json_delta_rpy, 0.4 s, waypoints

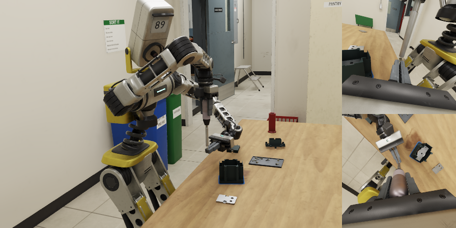R 264 126 275, 0 0 -100, 87 -49 0, 35. L 267 134 95, -33 -93 -16, -94 34 0, 3. Base. Camera 789 -1313 667, -42 87 -25, 90 42 -6

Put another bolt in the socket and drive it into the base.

{"right": {"position": {"x": 0.6, "y": -0.3, "z": -2.3}, "rotation": {"roll": 0.2, "pitch": 0.1, "yaw": 0.1}, "grip": 0.20}, "left": {"position": {"x": 0.1, "y": 0.0, "z": 0.6}, "rotation": {"roll": 0.2, "pitch": 0.1, "yaw": 0.0}, "grip": 0.00}, "base": {"forward": 0.1, "left": 0.0, "turn_left": -0.1}}
